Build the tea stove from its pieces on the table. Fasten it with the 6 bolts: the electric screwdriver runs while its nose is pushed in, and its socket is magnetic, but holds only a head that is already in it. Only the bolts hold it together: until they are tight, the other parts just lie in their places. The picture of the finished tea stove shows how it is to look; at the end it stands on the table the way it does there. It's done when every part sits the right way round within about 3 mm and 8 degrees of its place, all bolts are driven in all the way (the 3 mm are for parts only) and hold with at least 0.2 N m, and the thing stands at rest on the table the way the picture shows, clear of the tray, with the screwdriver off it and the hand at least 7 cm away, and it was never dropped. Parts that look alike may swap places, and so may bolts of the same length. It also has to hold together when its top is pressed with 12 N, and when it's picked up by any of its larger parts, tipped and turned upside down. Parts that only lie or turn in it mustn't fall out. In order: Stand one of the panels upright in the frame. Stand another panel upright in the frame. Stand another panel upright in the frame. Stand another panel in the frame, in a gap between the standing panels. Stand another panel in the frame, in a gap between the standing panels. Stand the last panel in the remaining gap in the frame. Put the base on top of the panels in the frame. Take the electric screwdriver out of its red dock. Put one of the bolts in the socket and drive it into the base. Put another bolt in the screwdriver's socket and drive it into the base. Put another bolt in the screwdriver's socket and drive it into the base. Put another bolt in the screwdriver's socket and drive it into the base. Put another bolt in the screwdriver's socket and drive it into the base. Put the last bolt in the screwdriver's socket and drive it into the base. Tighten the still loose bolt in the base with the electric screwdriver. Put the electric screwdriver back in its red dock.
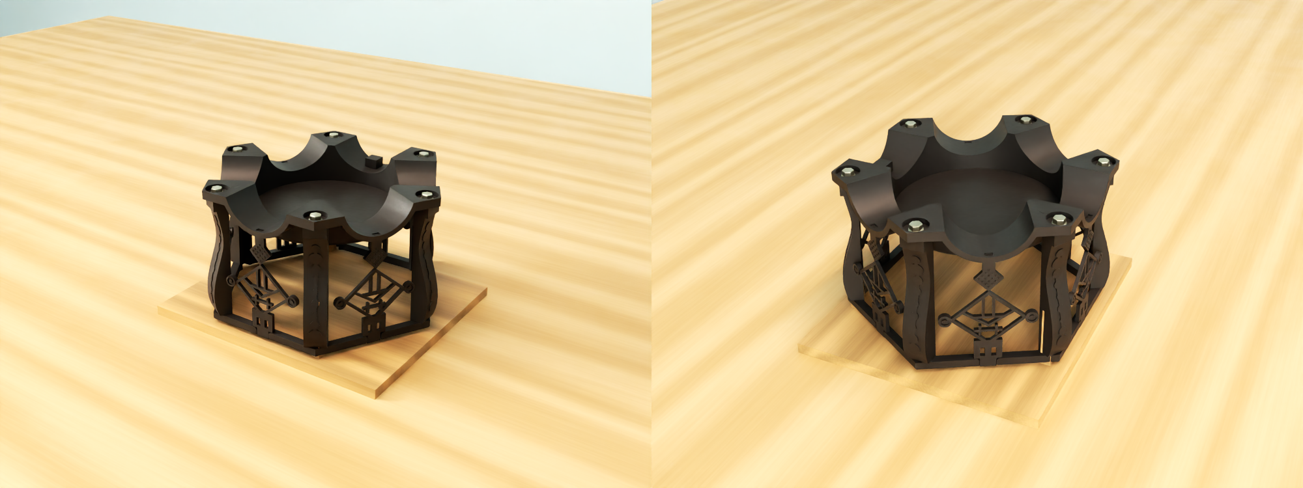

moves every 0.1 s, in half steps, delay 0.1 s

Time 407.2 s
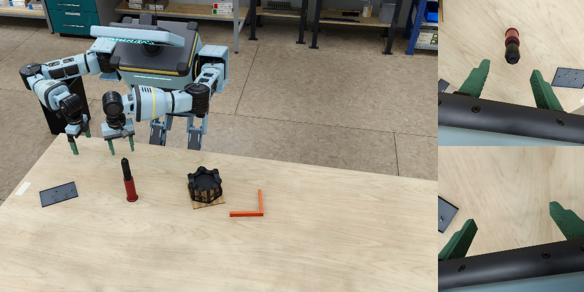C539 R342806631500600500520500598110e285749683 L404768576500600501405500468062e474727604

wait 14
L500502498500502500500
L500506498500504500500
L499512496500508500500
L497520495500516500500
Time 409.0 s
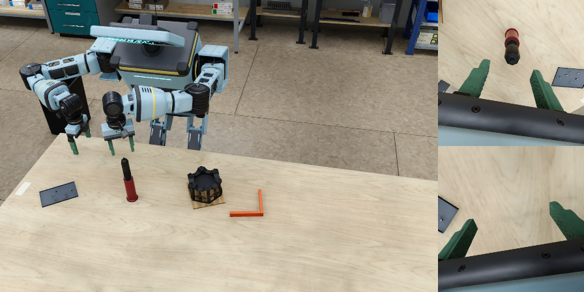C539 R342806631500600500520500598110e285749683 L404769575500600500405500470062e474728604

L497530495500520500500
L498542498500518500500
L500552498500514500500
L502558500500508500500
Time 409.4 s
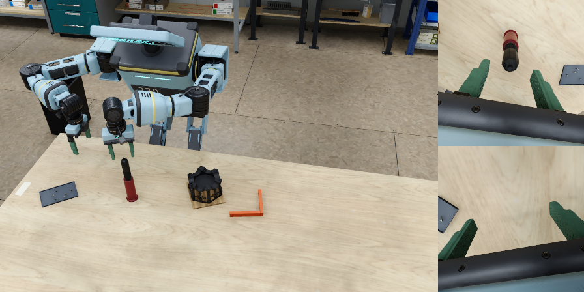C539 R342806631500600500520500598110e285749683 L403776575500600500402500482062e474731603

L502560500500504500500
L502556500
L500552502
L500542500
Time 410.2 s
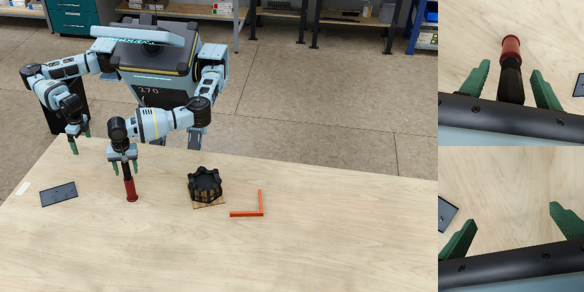C539 R342806631500600500520500598110e285749683 L403795575500600501401500486062e475742602

hold
L500500500500500500460
L500500500500500500460
L500500500500500500460
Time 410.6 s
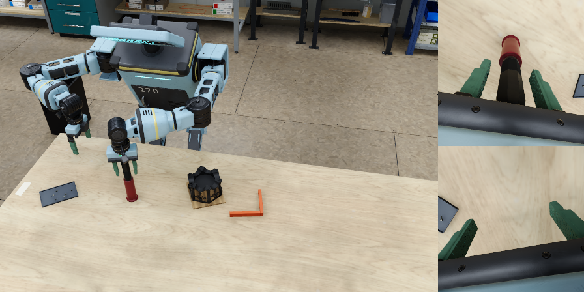C539 R342806631500600500520500598110e285749683 L403796575500600501401500486052e475742602

L500500500500500500462
hold
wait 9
L498496500
L498492498
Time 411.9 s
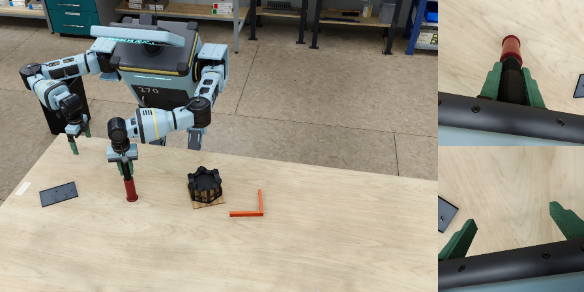C539 R342806631500600500520500598110e285749683 L404796575500600501401500486028e475742602

L498480498
L498466498
L500450500
L500438502
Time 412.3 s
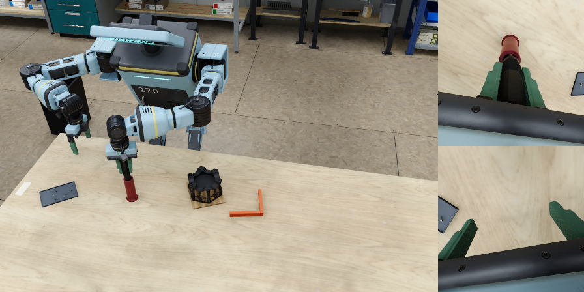C539 R342806631500600500520500598110e285749683 L403792574500600500401500486028e475740602

L498430500
L500428500
L500426500
L502428500
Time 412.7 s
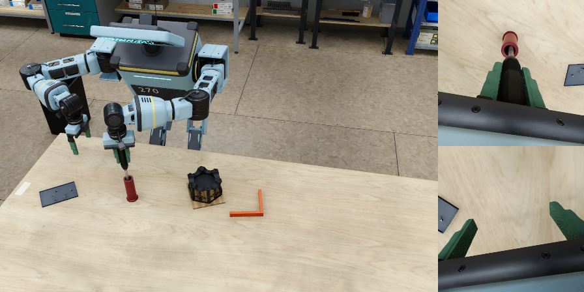C539 R342806631500600500520500598110e285749683 L403778574500600501401500486028e474733603

L500432500
L500436502
L500450502
L500470500
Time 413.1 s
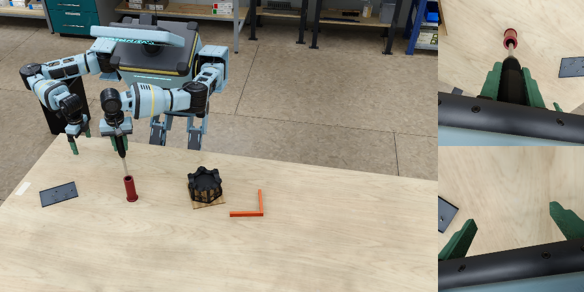C539 R342806631500600500520500598110e285749683 L403763574500600501401500487028e472725605

L500488500
L500496500
hold
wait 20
B500505500
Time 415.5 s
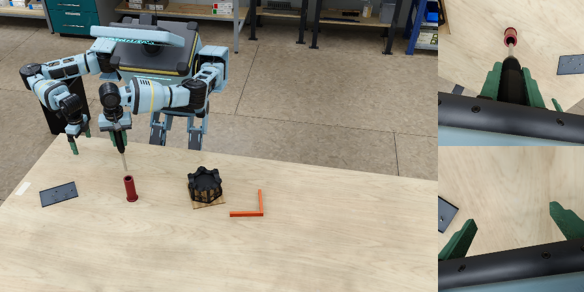C539 R342806631500600500520500598110e285749683 L403759574500600501401500487028e471723605

B500512500
B500520500
B500526501
L504498499 B500530501
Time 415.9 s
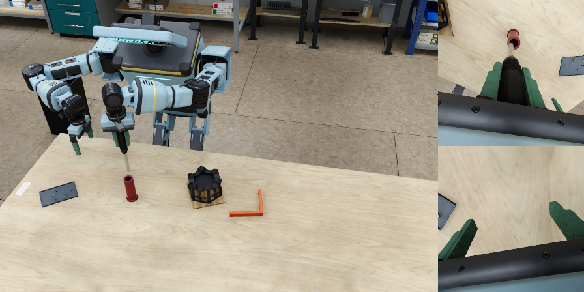C539 R346806630500600500520500598110e290749682 L407759574500600500401500487028e476723604

B500531500
B500531500
B500528500
B500523500
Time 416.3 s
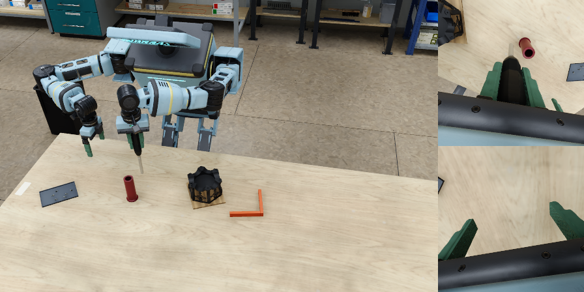C539 R360806627500600500520500598110e303749679 L422759571500600501401500486028e489723602

B500517500
B500509501
hold
hold
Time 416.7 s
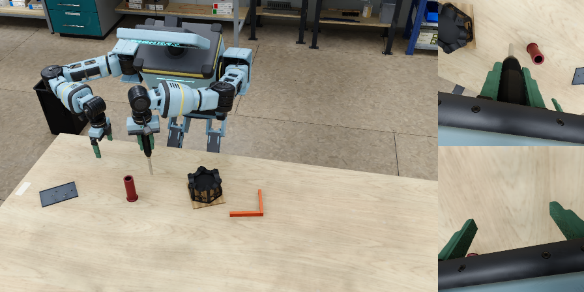C539 R368806625500600500520500598110e311749677 L430759569500600501401500486028e497723600

hold
hold
hold
hold
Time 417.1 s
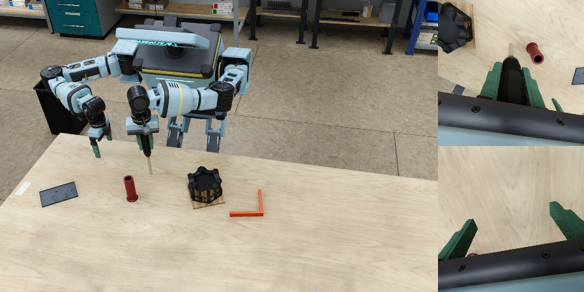C539 R367806625500600500520500598110e311749677 L429759569500600501401500486028e497723600

hold
hold
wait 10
R500500500500500500486
R493500494500506500500 L505500505500502500500
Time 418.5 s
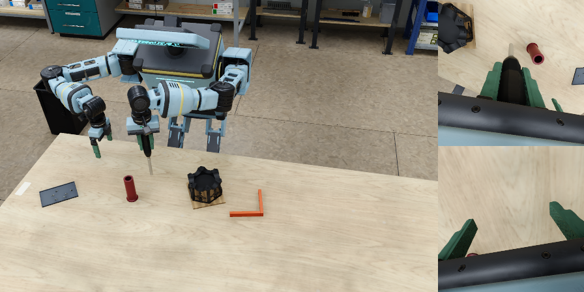C539 R368806625500600500520500598110e311749677 L429759569500600501401500486028e497723600

R483500484500512500500 L514502513500506500500
R466500467500524500500 L530506522500512500500e546494495
R449500449500536500500 L544510534500518500500e566490495
R436496436500546500500e502498492 L558514545502524500500
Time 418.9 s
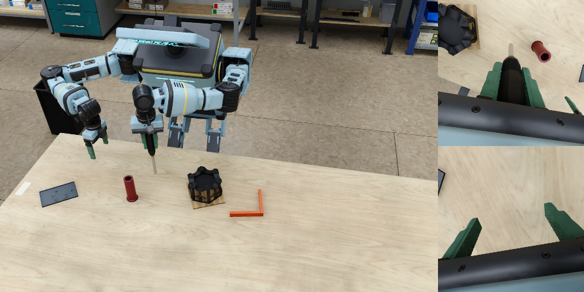C539 R362806620500600500533500594096e311749678 L434760573500600500400500493028e502723599

R428494432500550500500 L565520552502528500500e584510499
R424492433500552500500 L565520550502528498500
R422486431498552502500 L556508544500524500500
R425496429500552502500 L540512533500518500500
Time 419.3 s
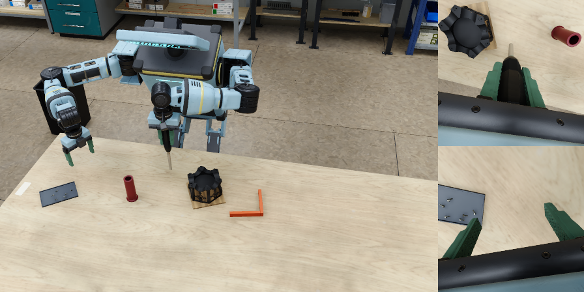C539 R346804605501600500566499575096e311749675 L448764583500600500401500513028e520724599

R425502427500552500500e518496463 L525510519502512500500
R430506433500548500500 L513504509502506498500
R437504440500544502500
R452504453500534502500
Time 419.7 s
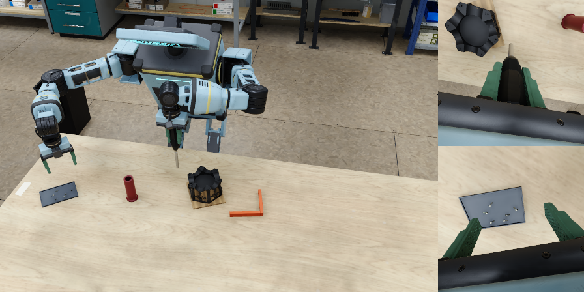C539 R330804591501600501589499545096e315748667 L453766587500600501402500521028e527725599

R470498469498522502500
R485498485498510502500 L500498500
hold
R500500498
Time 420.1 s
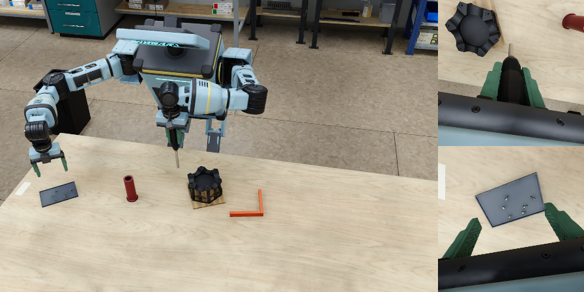C539 R324804585501600500595499532096e318749662 L453766587500600501402500520028e527725599

hold
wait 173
R500500500500504500460
R498502500500510500460
R496508497500520500460
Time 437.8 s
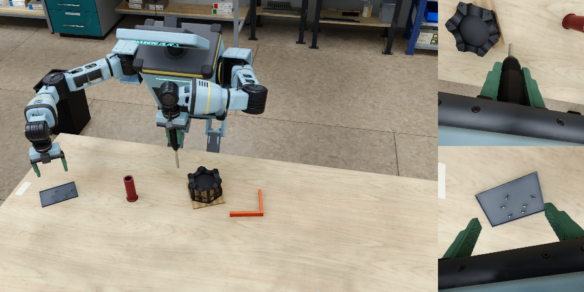C539 R324804585500600500595500531092e318749662 L452766587500600501402500520028e527725599

R495512493500534500460
R494516491500546500460
R494516491500554500463e508502489
R492518490500558500500
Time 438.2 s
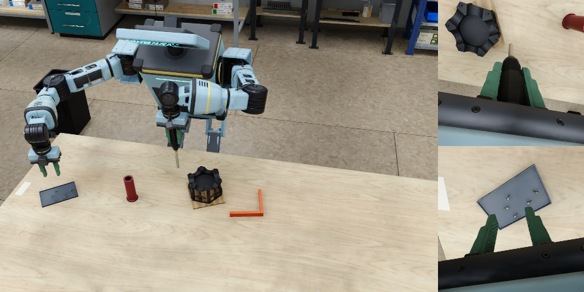C539 R323807583501600500600499507035e319750660 L452766587500600501402500520028e527725599

R490520490500558500500
R489522492500558500500
R492518490500558500500
R492520490500558500500
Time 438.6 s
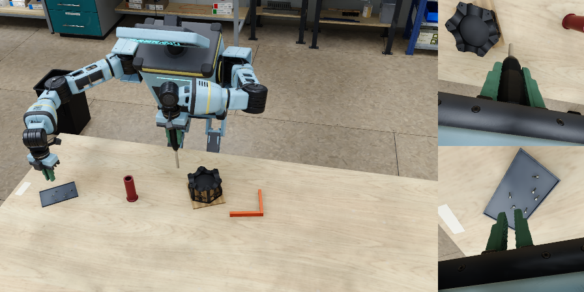C539 R321811581501600500593499463012e321752658 L452766587500600501402500520028e527725599

R492520488500558502500e509504487
R490520488500560502500
R492518488500560500500
R494520489500556500500
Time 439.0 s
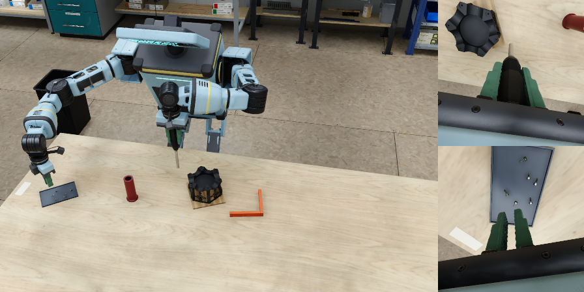C539 R319815579500600500567500426012e323753655 L453766587500600501402500520028e527725599

R494526489500554500500
R496528491500546500500
R497530495500534500500
R498528500500522500500
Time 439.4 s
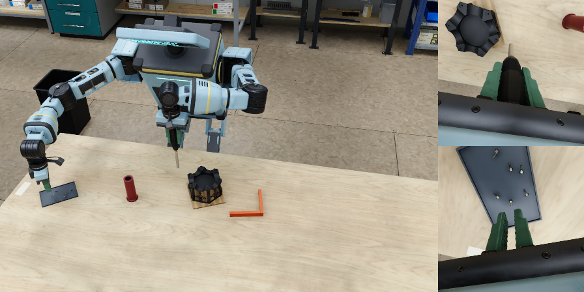C539 R318820577500600501536500407012e326756652 L452766587500600501402500520028e527725599

R498522502498510500500
R498512500
R500506500500500500500
hold
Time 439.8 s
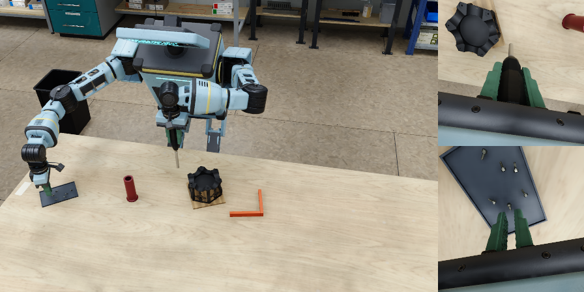C539 R317826576501600500523500403012e327759652 L452766587500600501402500520028e527725599

hold
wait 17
R500502502
R500506502
R500510500500502502500
